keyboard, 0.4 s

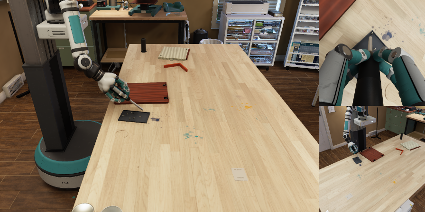R -174 622 1140, 69 71 10, -11 24 -97, 24, tips 0 -18 145, 15 -4 146, 10 15 146, -14 20 146, -24 -7 146. Base. Camera 1505, 0 52 86, 100 0 0

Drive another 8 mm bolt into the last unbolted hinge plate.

> a26 f45 s4 k5 q5 l20 x15
